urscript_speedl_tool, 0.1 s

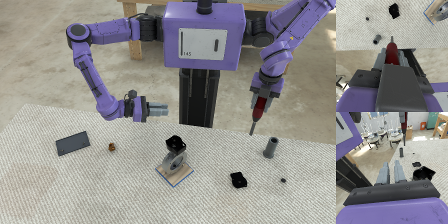R -31 728 723, 97 20 14, 14 0 -99, 18. L 309 671 676, -1 100 0, -91 -1 41, 35. Camera 1008, -2 72 70, 100 3 0

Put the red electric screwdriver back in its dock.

speedl(in_tool([0.000, 0.000, 0.000, 0.00, 0.00, 0.00]), a=5) # right
rq_move(207) # right
speedl(in_tool([-0.136, -0.164, 0.072, 0.00, 0.00, 0.00]), a=5) # left
rq_move(254) # left
